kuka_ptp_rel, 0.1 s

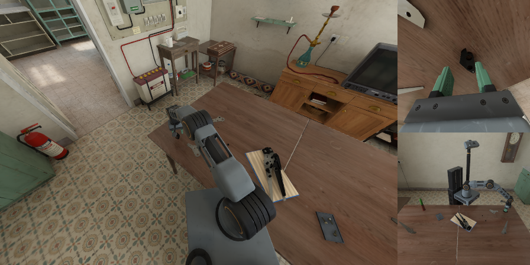R joints -22 68 57 0 55 18, 614 225 50, -1 -2 -100, -9 100 -2, 47. Torso joints 518. Base. Camera 15 156 779, 61 -8 -78, -13 -99 0

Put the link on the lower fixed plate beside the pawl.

PTP_REL {A1 -0.02, A2 0.31, A3 -0.42, A4 0.00, A5 0.11, A6 0.02}
